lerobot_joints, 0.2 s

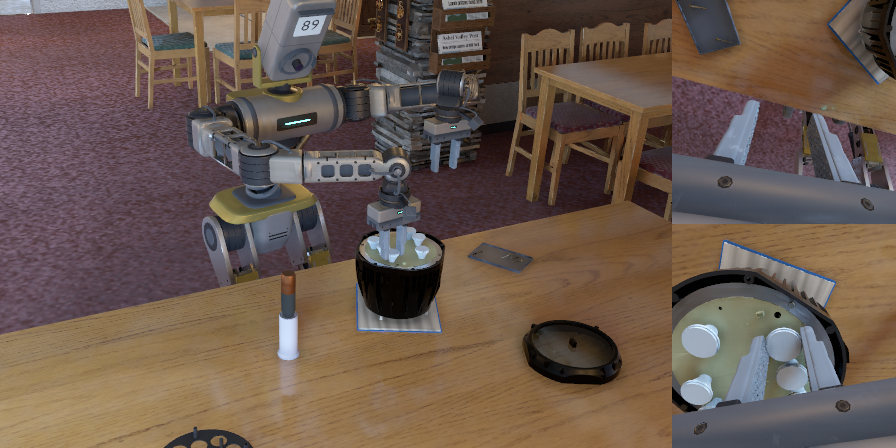R joints 92 7 -89 64 92 -91 60, 521 -2 181, 0 2 -100, -5 -100 -2, 31. L joints 101 63 -78 115 104 -108 49, 371 270 282, 0 0 -100, -9 -100 0, 46. Torso joints 372. Base. Camera 1712 -984 991, -74 51 -44, 56 83 2
{"right_j1.pos": 92.2, "right_j2.pos": 6.9, "right_j3.pos": -88.8, "right_j4.pos": 64.0, "right_j5.pos": 92.0, "right_j6.pos": -91.2, "right_j7.pos": 60.1, "right_grip.pos": 28, "left_j1.pos": 100.7, "left_j2.pos": 63.5, "left_j3.pos": -77.5, "left_j4.pos": 115.0, "left_j5.pos": 104.4, "left_j6.pos": -107.8, "left_j7.pos": 49.3, "left_grip.pos": 41, "t1.pos": 372.2, "forward.pos": 0.0, "left.pos": 0.0, "turn_left.pos": 0.0}

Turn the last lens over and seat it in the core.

{"right_j1.pos": 90.7, "right_j2.pos": 6.7, "right_j3.pos": -86.9, "right_j4.pos": 64.0, "right_j5.pos": 89.9, "right_j6.pos": -92.0, "right_j7.pos": 60.2, "right_grip.pos": 0, "left_j1.pos": 100.5, "left_j2.pos": 63.6, "left_j3.pos": -77.6, "left_j4.pos": 115.2, "left_j5.pos": 104.2, "left_j6.pos": -107.6, "left_j7.pos": 49.3, "left_grip.pos": 41, "t1.pos": 373.8, "forward.pos": 0.0, "left.pos": 0.0, "turn_left.pos": 0.0}
